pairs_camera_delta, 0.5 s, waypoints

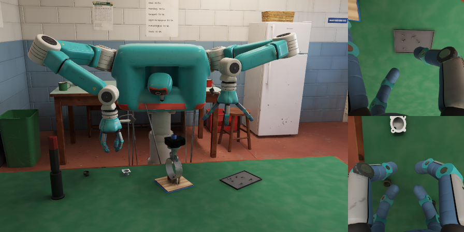R -248 126 1233, -1 96 27, -44 24 -86, 36, tips 0 -25 123, 25 0 123, 0 25 123, -24 0 123. L 209 20 1238, -1 97 26, 13 -26 96, 32, tips 0 23 123, 90 0 114, 0 -22 123, -96 0 108. Base. Camera 587, 1 -96 -27

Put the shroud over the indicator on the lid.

R: position x=-116 y=+56 z=+33 rotation rx=-0.4 ry=-0.5 rz=-0.2 thumb thumb_x=+0 thumb_y=+0 thumb_z=+0 index index_x=+0 index_y=+0 index_z=+0 middle middle_x=+0 middle_y=+0 middle_z=+0 ring ring_x=+0 ring_y=+0 ring_z=+0 | L: position x=+0 y=+0 z=+0 grip=-1 index index_x=+4 index_y=+0 index_z=-4 middle middle_x=+0 middle_y=+0 middle_z=+0 ring ring_x=+0 ring_y=+0 ring_z=+0 | base forward=+0 left=+0 turn_left=+0.0
